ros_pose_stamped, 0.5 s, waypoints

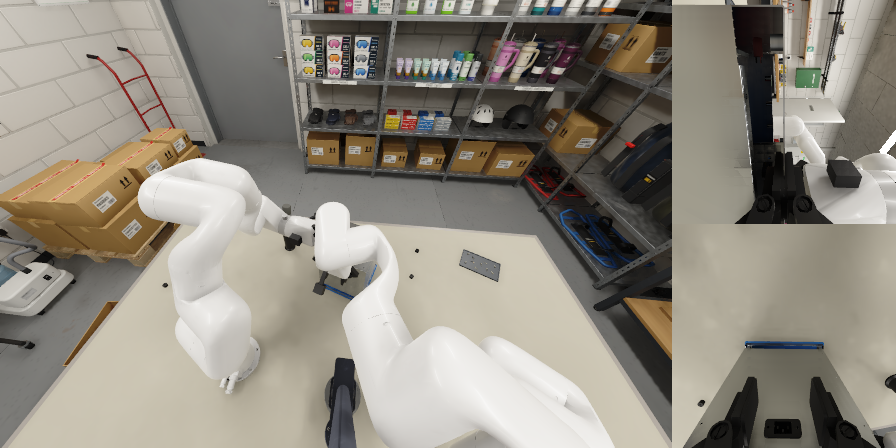R 276 51 958, 5 -1 -100, 31 95 0, 48. L 399 92 970, -31 -95 1, 0 1 100, 0. Camera -81 9 1568, 68 8 -73, 11 -99 0
right_pose: {position: {x: 0.2760, y: 0.0510, z: 0.9584}, orientation: {x: 0.159, y: 0.987, z: -0.003, w: 0.024}}
right_gripper: {position: 0.0484}
left_pose: {position: {x: 0.3994, y: 0.0924, z: 0.9704}, orientation: {x: 0.696, y: -0.111, z: -0.113, w: 0.701}}
left_gripper: {position: 0.0002}

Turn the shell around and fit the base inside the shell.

right_pose: {position: {x: 0.2976, y: 0.0426, z: 0.9583}, orientation: {x: 0.159, y: 0.987, z: -0.003, w: 0.024}}
left_pose: {position: {x: 0.3995, y: 0.0922, z: 0.9711}, orientation: {x: 0.691, y: -0.122, z: -0.108, w: 0.704}}
left_gripper: {position: 0.0000}
